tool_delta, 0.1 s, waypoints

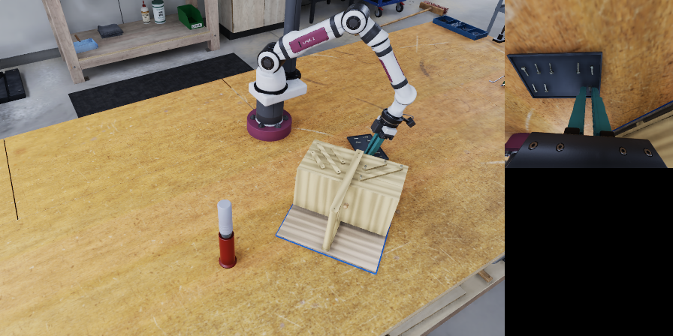R 410 861 1029, -27 96 -3, 9 0 -100, 10. Camera 880, 1 67 74, 100 -1 0

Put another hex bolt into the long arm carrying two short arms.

R500498498500500499500
